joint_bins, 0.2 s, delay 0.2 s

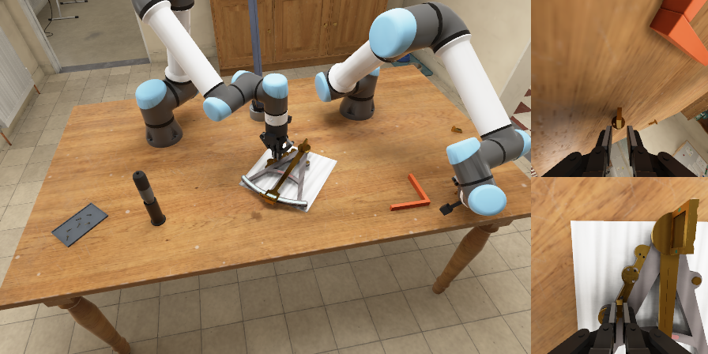R joints 42 14 120 133 90 81, 333 5 824, 1 1 -100, 63 77 1, 7. L joints -13 42 81 86 126 -74, 622 561 811, -61 46 -65, -79 -42 45, 20. Camera 1204 -166 1625, -69 10 -72, 17 98 -3

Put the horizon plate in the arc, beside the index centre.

128 127 129 128 129 127 0 128 128 128 128 128 128 60
